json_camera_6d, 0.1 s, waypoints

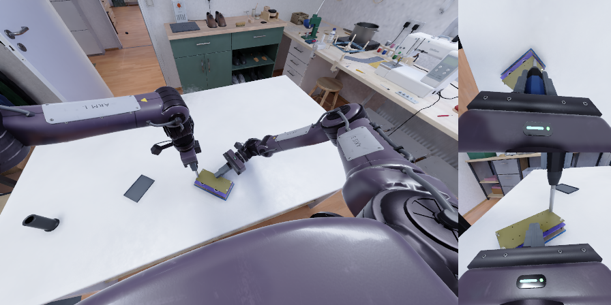R -52 100 682, -79 60 -8, -56 -67 49, 0. L -142 47 603, 3 59 81, -33 -75 56, 28. Base. Camera 655, 0 -59 -80
{"right": {"position": [-0.052, 0.100, 0.682], "rotation": [-0.242, -0.429, -0.870, -0.557, -0.673, 0.486], "gripper": 0.000}, "left": {"position": [-0.142, 0.047, 0.603], "rotation": [-0.942, 0.284, -0.179, -0.335, -0.754, 0.565], "gripper": 0.028}, "base": [0.000, 0.000, 0.000]}

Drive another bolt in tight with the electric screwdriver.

{"right": {"position": [-0.052, 0.102, 0.686], "rotation": [-0.258, -0.433, -0.863, -0.549, -0.670, 0.500], "gripper": 0.004}, "left": {"position": [-0.142, 0.051, 0.609], "rotation": [-0.942, 0.286, -0.177, -0.335, -0.756, 0.562], "gripper": 0.000}, "base": [0.000, 0.000, 0.000]}
